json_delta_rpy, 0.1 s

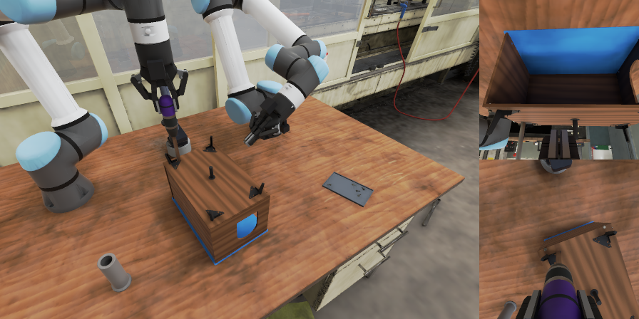R 270 -66 1115, 0 0 -100, 27 96 0, 34. L 352 143 980, 1 -80 -60, 100 3 -2, 2. Camera 861 -183 1394, -67 38 -64, 50 87 -2

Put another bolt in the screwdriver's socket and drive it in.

{"right": {"grip": 0.28}, "left": {"position": {"x": 0.0, "y": -1.4, "z": 0.6}, "rotation": {"roll": -0.4, "pitch": -0.1, "yaw": -0.1}, "grip": 0.00}}
